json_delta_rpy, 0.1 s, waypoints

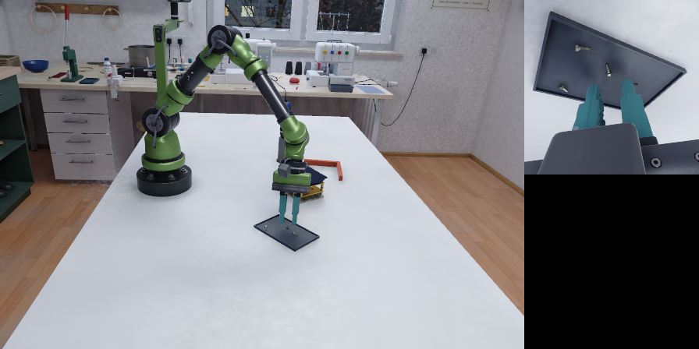R 361 -271 38, -6 -32 -94, 98 -21 0, 22. Camera 222 -1189 571, 7 91 -41, 100 -5 4

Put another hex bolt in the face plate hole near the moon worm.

{"arm": {"rotation": {"roll": 0.0, "pitch": -0.2, "yaw": -0.8}, "grip": 0.11}}
